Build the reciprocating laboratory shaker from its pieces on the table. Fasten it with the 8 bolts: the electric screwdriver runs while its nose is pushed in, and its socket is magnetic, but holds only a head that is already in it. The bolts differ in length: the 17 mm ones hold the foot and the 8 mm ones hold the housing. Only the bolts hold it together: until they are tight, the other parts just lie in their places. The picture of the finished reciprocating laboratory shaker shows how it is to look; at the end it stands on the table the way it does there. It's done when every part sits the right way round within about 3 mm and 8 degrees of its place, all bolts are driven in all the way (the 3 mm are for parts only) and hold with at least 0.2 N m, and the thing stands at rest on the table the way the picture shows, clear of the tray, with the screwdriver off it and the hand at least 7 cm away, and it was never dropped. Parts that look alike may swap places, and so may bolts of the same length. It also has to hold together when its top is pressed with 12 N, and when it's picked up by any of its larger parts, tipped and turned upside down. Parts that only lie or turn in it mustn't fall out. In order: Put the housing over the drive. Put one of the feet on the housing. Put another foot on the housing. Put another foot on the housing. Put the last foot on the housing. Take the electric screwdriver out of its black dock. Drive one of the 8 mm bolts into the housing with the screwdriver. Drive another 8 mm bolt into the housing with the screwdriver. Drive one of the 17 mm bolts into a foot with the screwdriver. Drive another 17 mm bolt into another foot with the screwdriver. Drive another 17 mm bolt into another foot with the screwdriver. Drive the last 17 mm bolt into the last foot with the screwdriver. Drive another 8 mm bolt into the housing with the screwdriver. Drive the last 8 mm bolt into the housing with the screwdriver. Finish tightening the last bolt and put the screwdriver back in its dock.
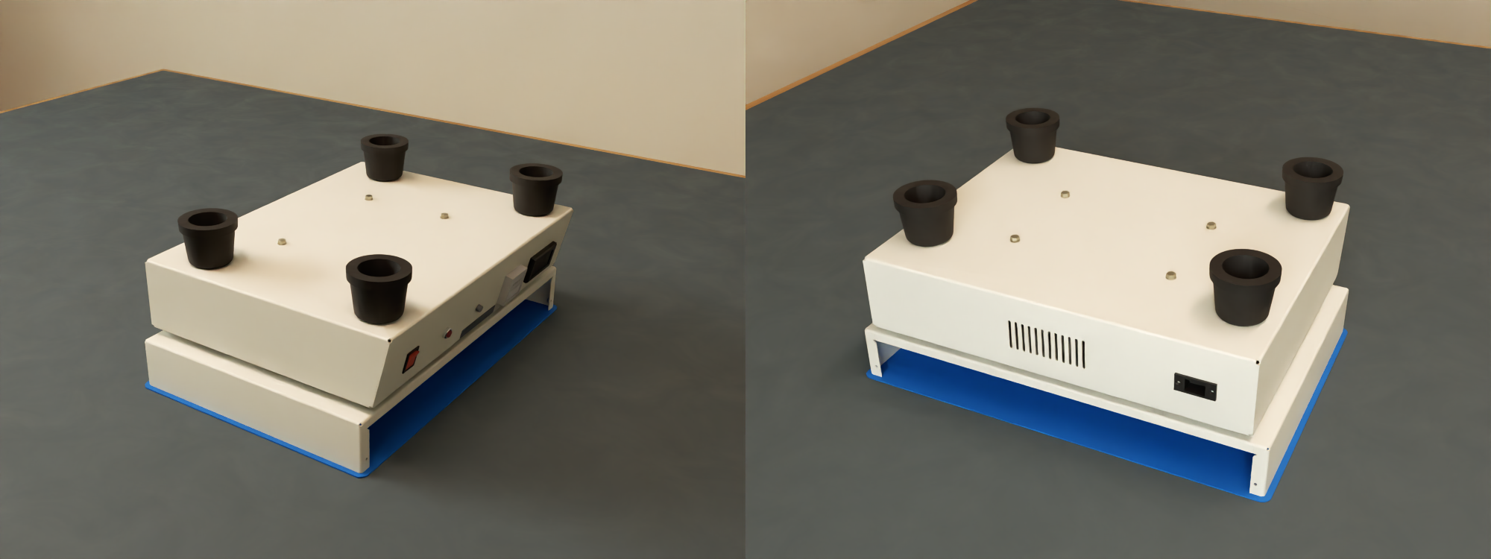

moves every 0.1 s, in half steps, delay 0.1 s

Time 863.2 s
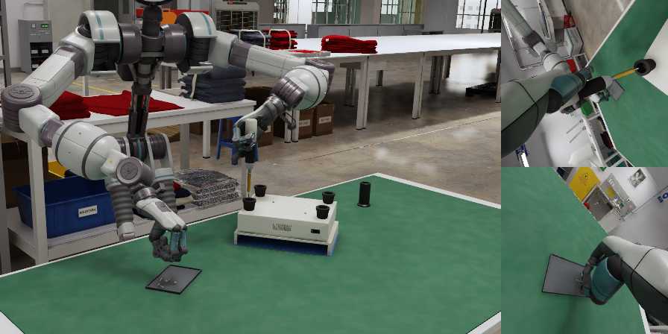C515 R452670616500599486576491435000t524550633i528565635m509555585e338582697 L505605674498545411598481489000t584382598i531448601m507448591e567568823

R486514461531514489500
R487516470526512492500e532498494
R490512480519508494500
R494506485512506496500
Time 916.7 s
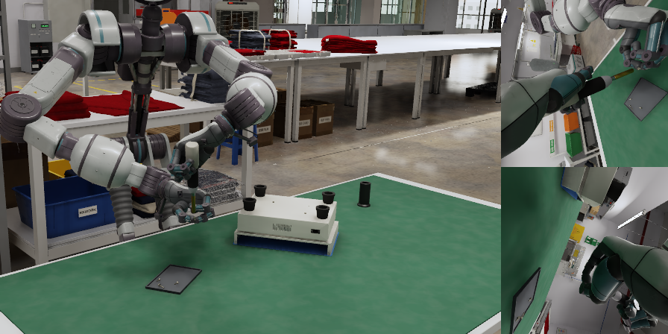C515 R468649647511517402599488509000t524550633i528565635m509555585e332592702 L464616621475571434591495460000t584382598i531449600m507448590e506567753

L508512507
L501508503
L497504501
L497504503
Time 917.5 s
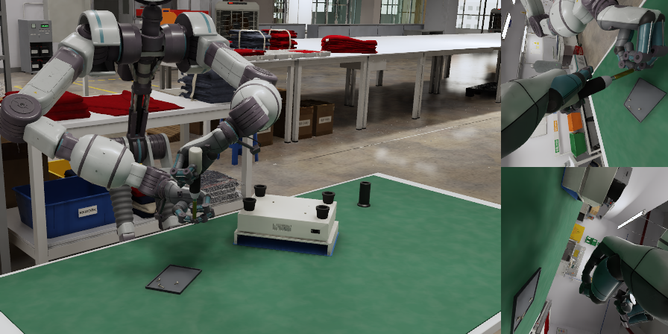C515 R468649648511517402599488509000t524550633i528565635m509555585e332592702 L464618624471567432590495457000t584382598i531449600m507448590e510570756

L499492516489492496500
L509492518485476493500
L511490523484472492500
L508486526482482496500e571506553
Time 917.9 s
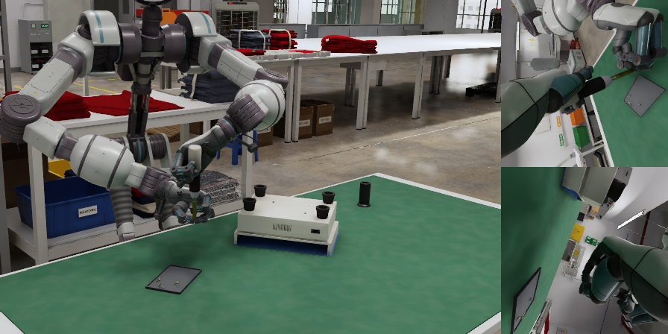C515 R468649648511517402599488509000t524550633i528565635m509555585e332592702 L465616627485560421594485470000t584382598i531449600m507448590e523573765

L497486528481504500500
R498500499 L492492523485514501500
hold
L499496502
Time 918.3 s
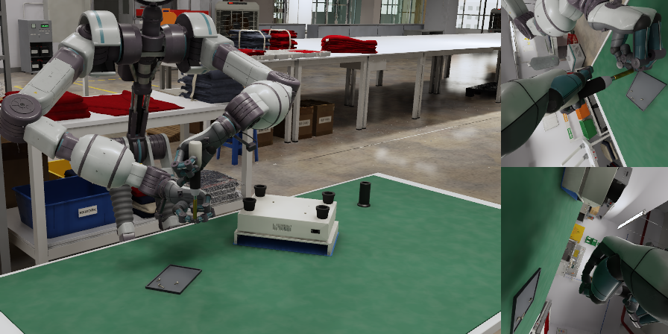C515 R468649648511517402599488509000t524550633i528565635m509555585e332592702 L464614630480552417593483467000t584382598i531449600m507448590e530576771

L499496502500500500500
L499492504498500499500
L500490506498500499500
L500484506498500499500
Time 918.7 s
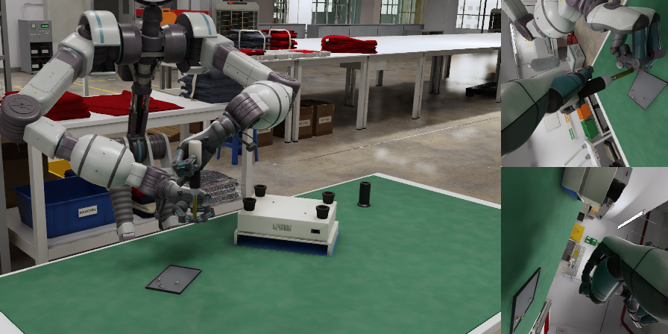C515 R468649647511517402599488509000t524550633i528565635m509555585e332592702 L464613631480551416593482467000t584382598i531449600m507448590e530576771

L498482506498500499500
L499476504e508486503
L499470502
L500466500
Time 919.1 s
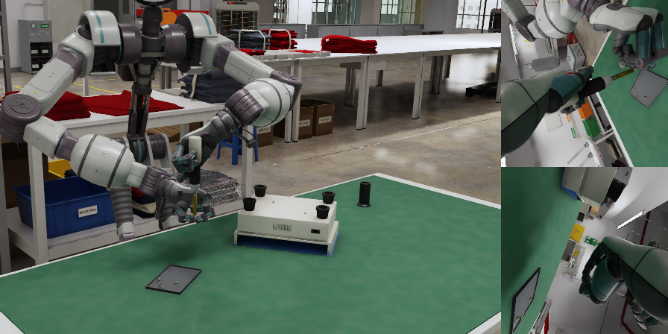C515 R468649647511517402599488509000t524550633i528565635m509555585e332592702 L464608631480550415593481468000t585382598i531449600m507448590e532574772

L500474500
L502482501e503486499
R500500500
hold
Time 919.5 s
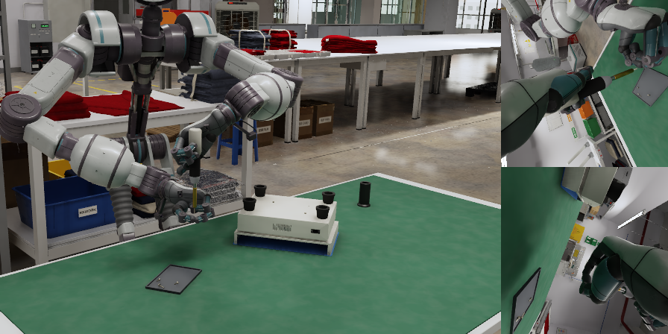C515 R468649647511517402599488509000t524550633i528565635m509555585e332592702 L464605631480550416593481467000t585382598i531449600m507448590e532572772

hold
hold
hold
hold
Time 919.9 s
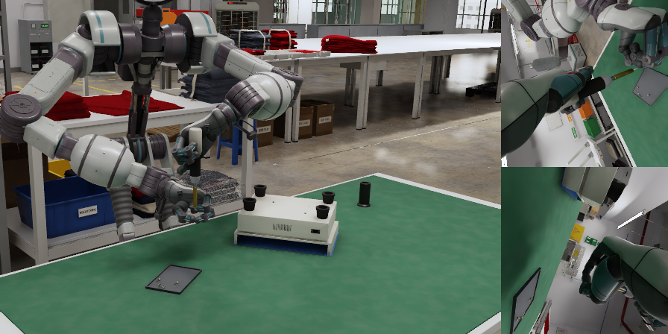C515 R468649647511517402599488509000t524550633i528565635m509555585e332592702 L464605631480550416593481467000t585382598i531449600m507448590e532572772

hold
hold
hold
hold
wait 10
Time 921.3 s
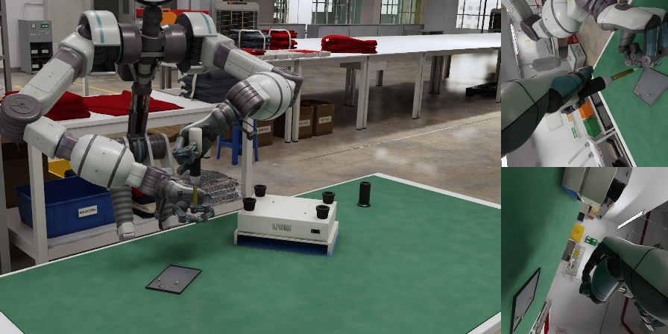C515 R468649647511517402599488509000t524550633i528565635m509555585e332592702 L464605631480550416593481467000t585382598i531449600m507448590e532572772

hold
hold
hold
hold
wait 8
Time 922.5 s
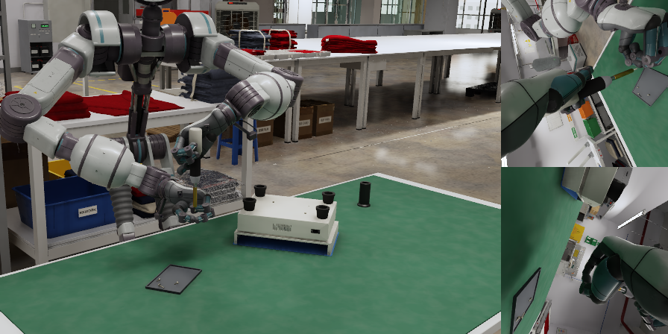C515 R468649647511517402599488509000t524550633i528565635m509555585e332592702 L464605631480550416593481467000t585382598i531449600m507448590e532572772

hold
hold
hold
hold
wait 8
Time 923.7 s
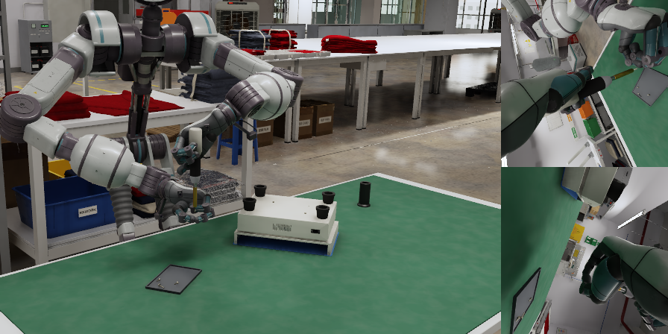C515 R468649647511517402599488509000t524550633i528565635m509555585e332592702 L464605631480550416593481467000t585382598i531449600m507448590e532572772

hold
hold
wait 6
R498502506 L500488500
R498502512501502498500 L502478501
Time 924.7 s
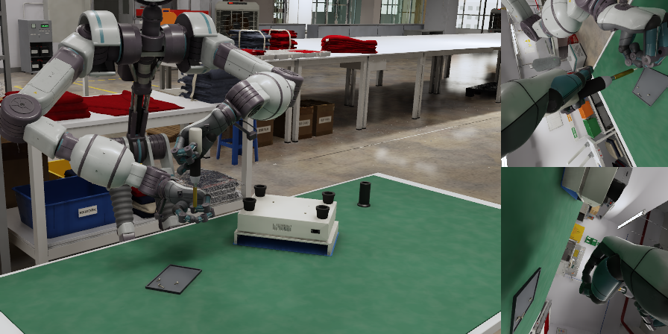C515 R468649648511517402599488509000t524550633i528565635m509555585e332592702 L464605631480550416593481467000t585382598i531449600m507448590e532572772

R496506513502504494500 L503462505e508478503
R496508513505510491500 L506456513
R494510506508516488500 L516454527e529474520
R494510498510522482500 L526464542500502500500
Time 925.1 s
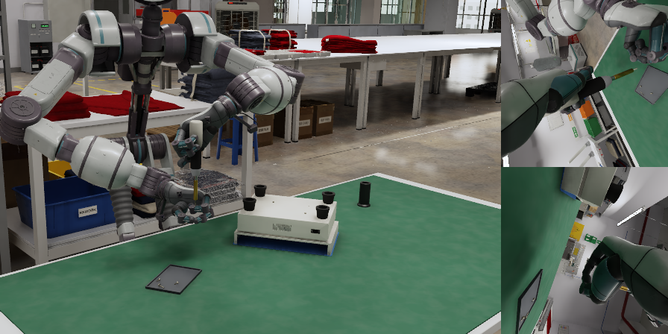C515 R467651650506520402598482502000t524550633i528565635m509555585e333595704 L466597633481550416593481468000t585382598i531449600m507448590e535568774

R494512487511524479500e520528509 L536480563e555492555
R494508479514528477500 L543496578
R491508476514530477500 L551506587500500500500e565506581
R493508478515530475500 L553510588
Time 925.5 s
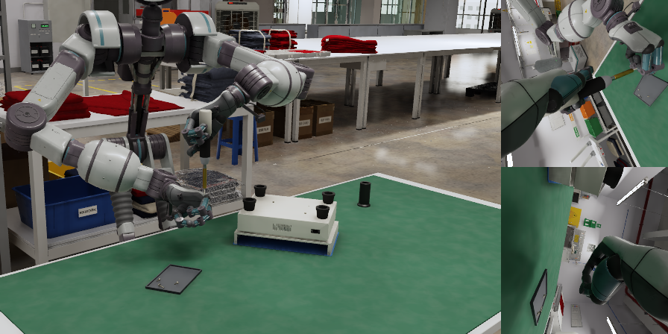C515 R465653647494529404594470485000t524550633i528565635m509555585e337601706 L473594646480549415593481468000t585382598i531449600m507448590e548568787

R491508476515528475500 L554510590500502500500e559508588
R491508476515528475500 L552514589
R490510473514528477500 L552516589500502500500e551508591
R491510476514530477500e531522508 L552518589
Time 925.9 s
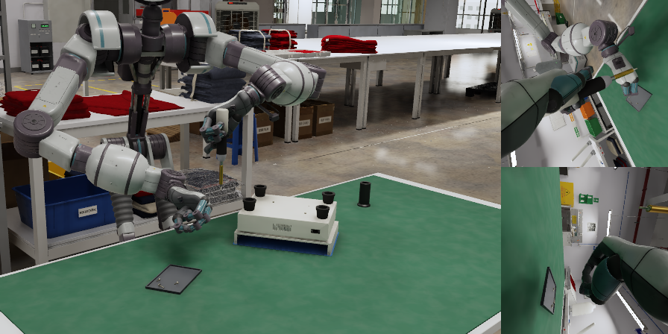C515 R462655642481541411582457463000t524550633i528565635m509555585e342607708 L483597664480548414593480468000t585382598i531449600m507448590e559570805

R491510476513530475500 L554518590
R489506475513530475500 L554514590
R489512475514528477500 L552518589500502500500e532504598
R488510473514528477500 L551514587
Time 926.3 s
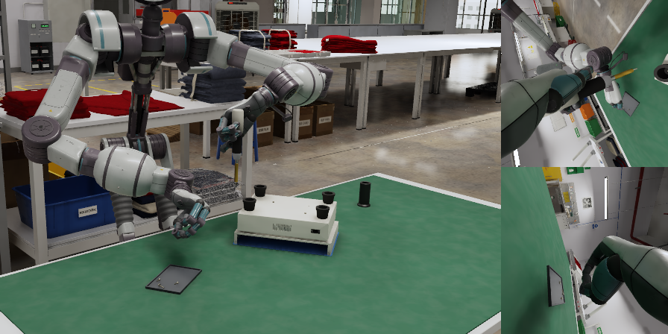C515 R460658637472554421564450442000t524550633i528565635m509555585e348611710 L494601682480547414593480468000t585382598i531449600m507448590e566572825

R490510473515528475500 L551514587
R489512475515528475500 L551516587e522498598
R489508475514528477500 L547514579500500500500
R488506473514530477500e528508503 L542512569
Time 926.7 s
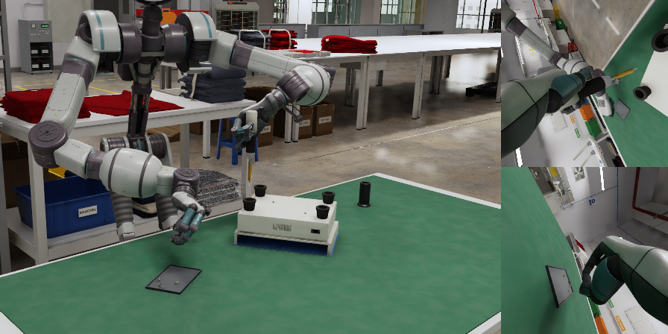C515 R457661631468569435539448424000t524550633i528565635m509555585e353615712 L505604702480546413593480468000t585382598i531449600m507448590e570571845

R487508475514530477500 L531510553
R488508473515528475500 L520504534
R487510475515528475500 L509502516
R486510472514528477500
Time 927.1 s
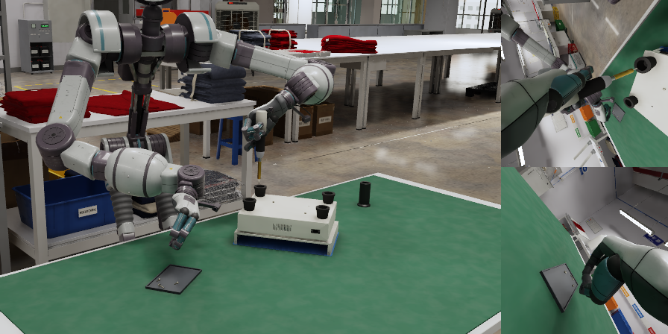C515 R455663627469580448517451414000t524550633i528565635m509555585e358617713 L510605710480546413593480468000t585382598i531449600m507448590e571571854

R486510472514528477500
R487510475515528475500e525502500
R486510474515528475500
R484510471514528477500
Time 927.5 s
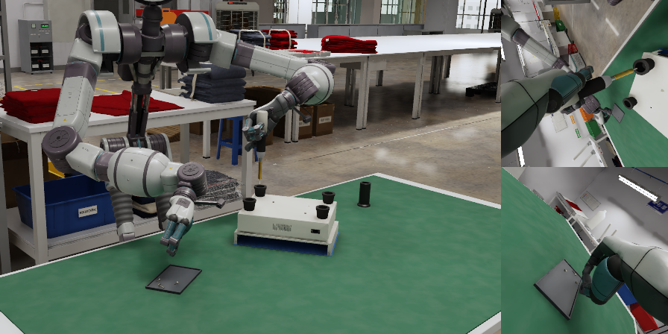C515 R453666622474589463492460409000t524550633i528565635m509555585e364617714 L510605710480546413593480468000t585382598i531449600m507448590e571571854

R484510471514528477500
R484508473515530475500
R486508474515528475500
R483510475514528477500
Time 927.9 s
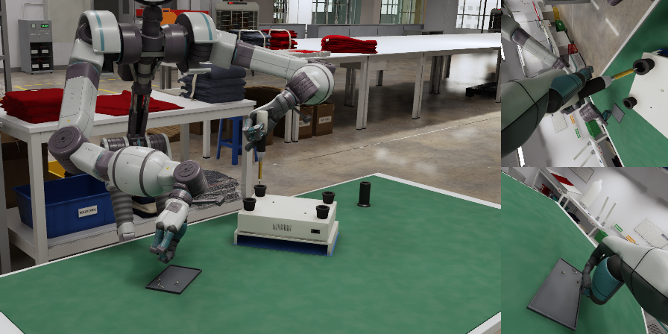C515 R450669617484596478467474409000t524550633i528565635m509555585e369618714 L510605710480546413592480468000t585382598i531449600m507448590e571571854

R481512475514528477500
R483512475514528477500
R485510476511526479500
R486508478511522480500e513488494
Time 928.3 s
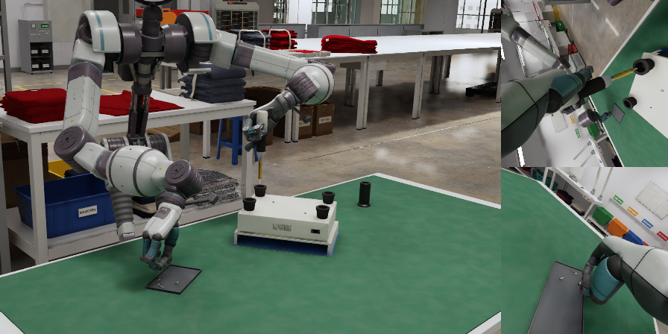C515 R447672612498600491445492417000t524550633i528565635m509555585e374617714 L510605710480546413592480468000t585382598i531449600m507448590e571571854

R490506486507516485500
R493502489505510491500
hold
R499500497501502498500
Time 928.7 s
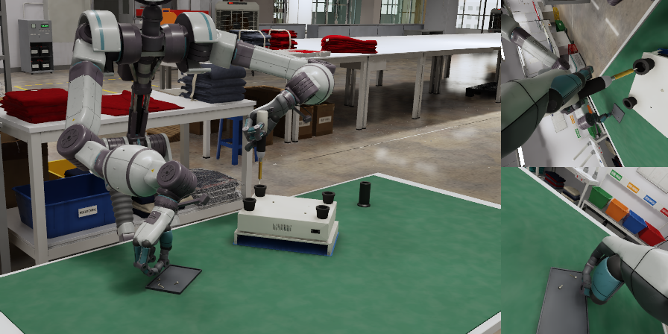C515 R446673610505600496438500422000t524550633i528565635m509555585e375615713 L510605710480546413592480468000t585382598i531449600m507448590e571571854

hold
hold
hold
hold
hold
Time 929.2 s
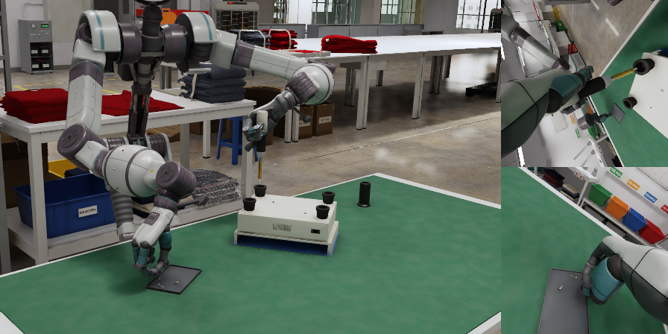C515 R446673610506600496437500422000t524550633i528565635m509555585e375615713 L510605710480546413592480468000t585382598i531449600m507448590e571571854

hold
hold
hold
hold
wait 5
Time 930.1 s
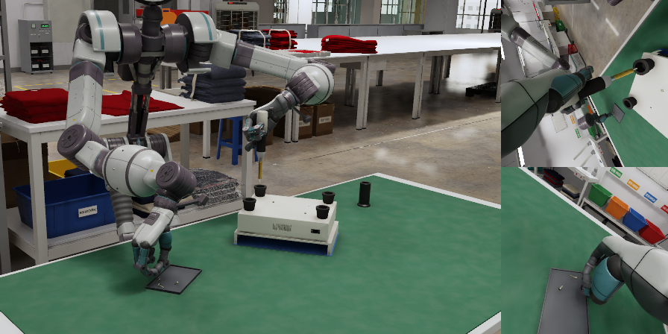C515 R446673610506600496437500422000t524550633i528565635m509555585e375615713 L510605710480546413592480468000t585382598i531449600m507448590e571571854

hold
hold
hold
hold
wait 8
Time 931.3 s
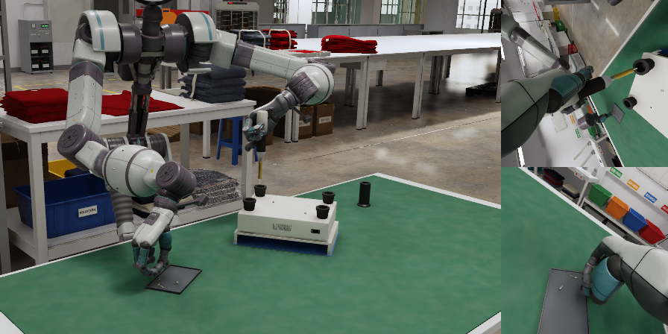C515 R446673610506600496437500422000t524550633i528565635m509555585e375615713 L510605710480546413592480468000t585382598i531449600m507448590e571571854

hold
hold
hold
hold
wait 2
